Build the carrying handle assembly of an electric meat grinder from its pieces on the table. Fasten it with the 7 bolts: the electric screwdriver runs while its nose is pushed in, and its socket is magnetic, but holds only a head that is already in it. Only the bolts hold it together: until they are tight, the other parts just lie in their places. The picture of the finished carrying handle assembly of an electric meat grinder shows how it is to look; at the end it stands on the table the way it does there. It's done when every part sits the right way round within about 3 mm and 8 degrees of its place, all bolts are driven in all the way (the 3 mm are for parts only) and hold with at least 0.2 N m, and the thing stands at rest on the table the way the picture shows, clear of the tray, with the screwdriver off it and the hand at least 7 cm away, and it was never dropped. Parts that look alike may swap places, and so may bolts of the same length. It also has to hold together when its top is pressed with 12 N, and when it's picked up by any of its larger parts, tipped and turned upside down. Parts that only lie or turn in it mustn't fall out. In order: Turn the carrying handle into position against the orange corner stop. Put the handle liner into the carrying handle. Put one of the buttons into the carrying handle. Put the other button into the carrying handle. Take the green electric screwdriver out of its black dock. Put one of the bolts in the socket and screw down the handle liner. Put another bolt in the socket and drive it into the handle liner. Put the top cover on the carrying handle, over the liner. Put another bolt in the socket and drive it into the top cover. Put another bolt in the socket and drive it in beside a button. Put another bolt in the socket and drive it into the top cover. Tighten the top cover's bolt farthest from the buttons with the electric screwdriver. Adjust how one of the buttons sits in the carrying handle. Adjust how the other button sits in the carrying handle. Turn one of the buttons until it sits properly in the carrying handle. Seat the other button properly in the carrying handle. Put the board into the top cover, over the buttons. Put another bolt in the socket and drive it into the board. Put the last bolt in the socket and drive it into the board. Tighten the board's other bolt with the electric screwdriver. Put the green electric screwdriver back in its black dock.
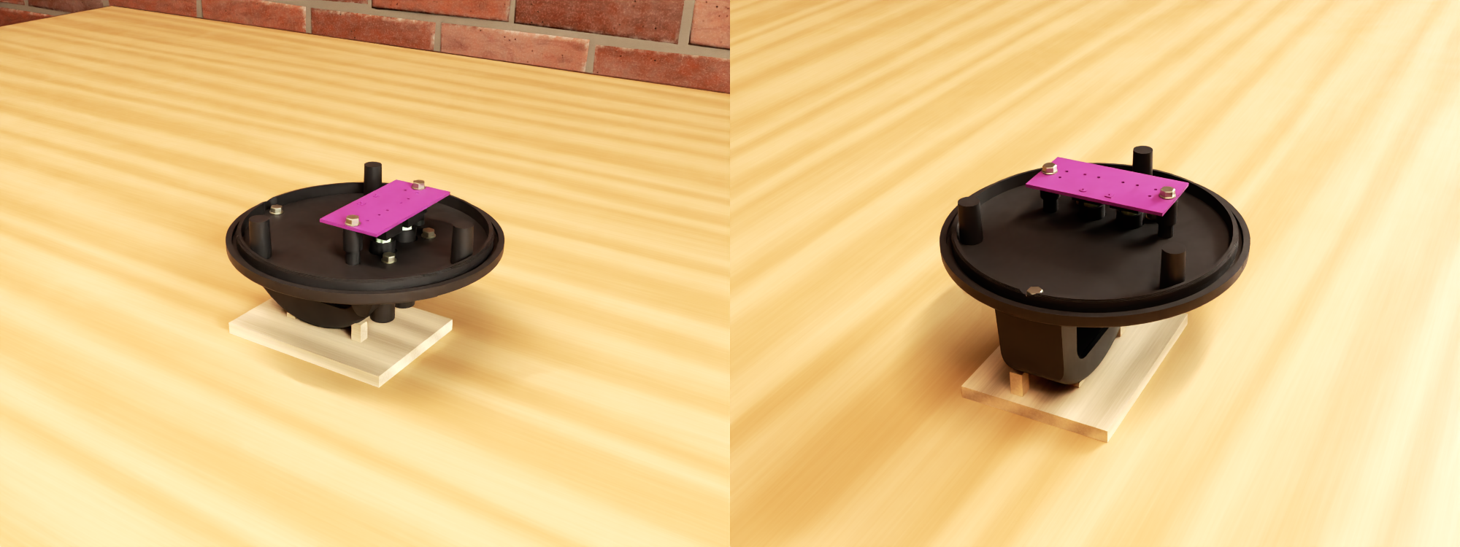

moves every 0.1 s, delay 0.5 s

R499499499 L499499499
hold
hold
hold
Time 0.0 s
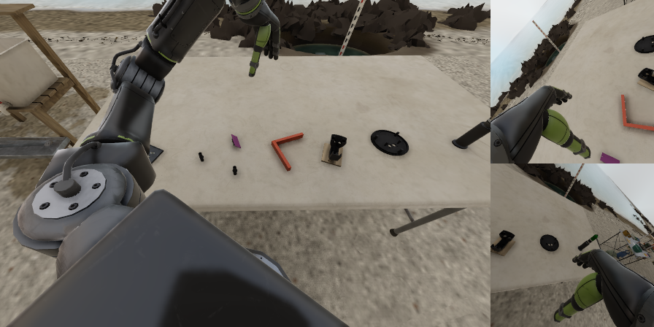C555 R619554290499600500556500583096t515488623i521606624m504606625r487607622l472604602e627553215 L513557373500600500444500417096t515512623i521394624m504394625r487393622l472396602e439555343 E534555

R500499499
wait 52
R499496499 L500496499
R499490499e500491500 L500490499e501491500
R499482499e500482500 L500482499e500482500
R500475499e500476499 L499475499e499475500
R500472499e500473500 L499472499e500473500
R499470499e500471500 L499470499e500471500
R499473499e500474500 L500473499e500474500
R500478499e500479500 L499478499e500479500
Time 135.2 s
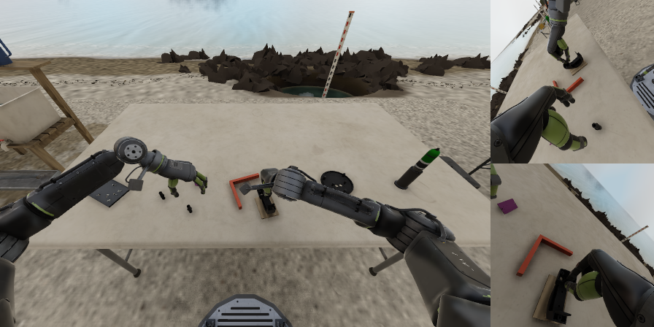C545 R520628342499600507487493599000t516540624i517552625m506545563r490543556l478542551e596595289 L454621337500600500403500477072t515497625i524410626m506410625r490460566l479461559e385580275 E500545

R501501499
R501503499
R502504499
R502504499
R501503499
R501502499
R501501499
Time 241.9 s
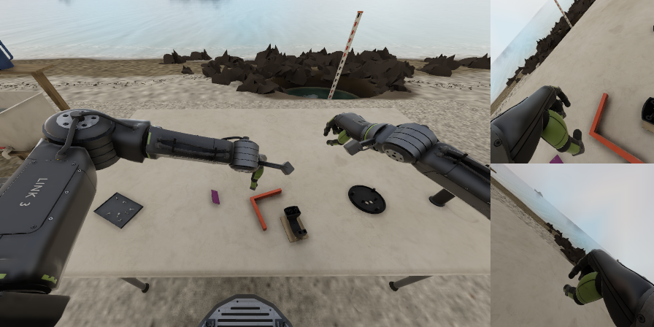C545 R566585365487587548478450584005t515533624i516562625m506544574r490541566l479539559e625570264 L505618348499600500469500405028t516484608i516424608m507456574r490460566l479461559e424548311 E500545

L462505504500503500500t499504499i500503499
L461506504t500498498i501508497m500500498r500500498l500500499
L461504506500502500500t501491495i502513494m500500497r500500497l500500497
L462505506500503500500t501488495i502512494m500500497r500500497l501500497e477498483
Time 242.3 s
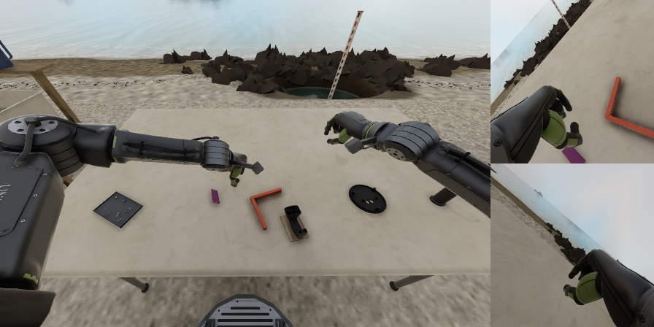C545 R566584365487587548478450584005t515533624i516562625m506544574r490541566l479539559e626569264 L488620350500600500465500406011t517472607i518434608m507456574r490460566l479461559e409548305 E500545

L466505505500503500500t501492497i501505498m500500497r500500497
L472507503t500505503i498490505m500500502r500500502l500500502
L480506503500501500500t500507505r500500502l500500502
L488507501
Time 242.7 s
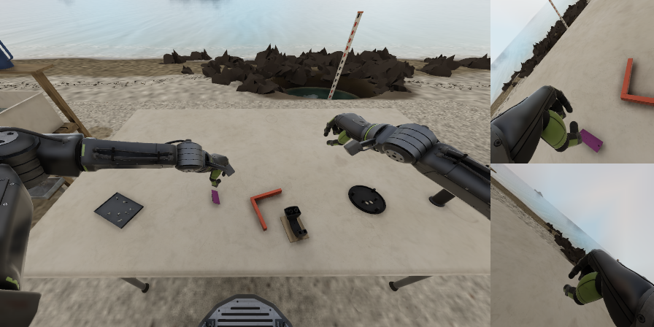C544 R569586367487587548479450584005t515533624i516562625m506544574r490541566l479539559e627571265 L474624356500600500461500408004t517469605i519443605m507456572r490460564l479461558e399550302 E500545

L495504500m499500502r500500502l500500502
hold
Lm500500501l500500501
hold
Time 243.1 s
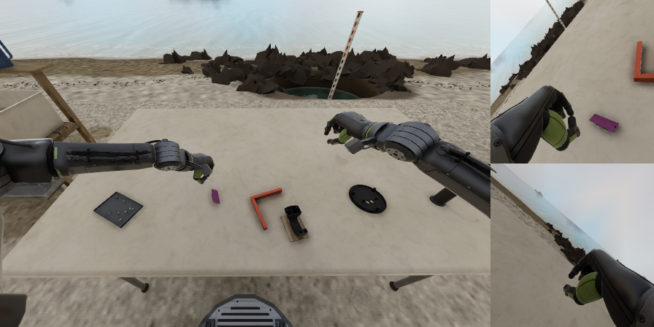C544 R569585367488587548479450584005t515533624i516562625m506544574r490541566l479539559e627570265 L463626358500600500458500409003t518466605i518440607m507456572r490460564l479461558e392550297 E500545

hold
hold
hold
hold
hold
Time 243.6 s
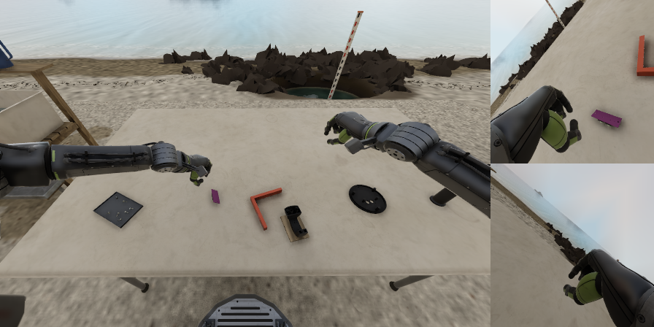C544 R569585367488587548479450584005t515533624i516562625m506544574r490541566l479539559e627570265 L461628358500600500458500409006t518469607i518438608m506456574r490460566l479461560e392550296 E500545

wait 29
L500498498500499500500
L502497497500496500500
L507499494500489500500
L512504491500481500500
L515509489500474500500e518512515
Re500498500 L516512488500470500500
L516515488500470500500
L516514490501473500500
